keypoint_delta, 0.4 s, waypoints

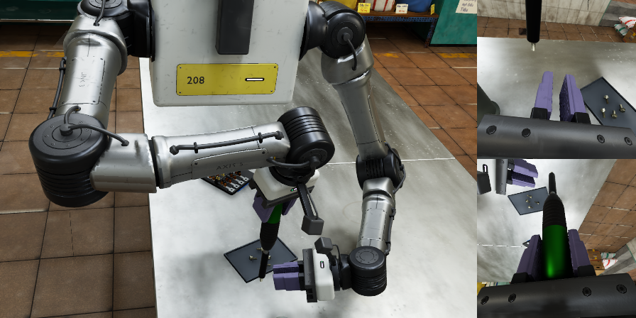R 107 560 650, -14 96 23, -85 0 -53, 31. L 151 768 676, -96 26 6, 6 0 100, 13. Base. Camera 867, 5 58 81, 100 -9 0

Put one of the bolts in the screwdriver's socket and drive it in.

R445498441473501484526501517 L466477454577555600547555620 B500500500
